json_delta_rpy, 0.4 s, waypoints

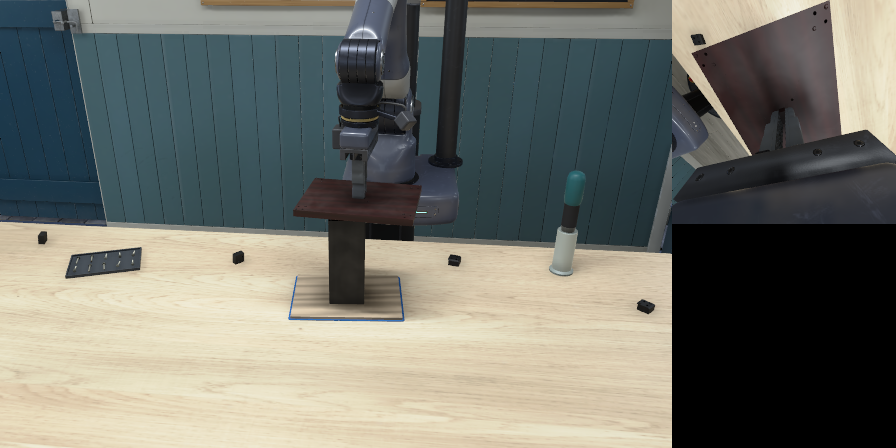R 489 -29 230, 0 0 -100, 99 -10 0, 7. Base. Camera 1507 50 649, -90 -11 -43, -11 99 -1

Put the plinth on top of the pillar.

{"arm": {"position": {"x": -6.2, "y": -23.3, "z": -11.6}, "rotation": {"roll": 0.1, "pitch": 0.1, "yaw": 9.8}, "grip": 0.00}, "base": {"forward": -0.1, "left": -0.1, "turn_left": 0.0}}
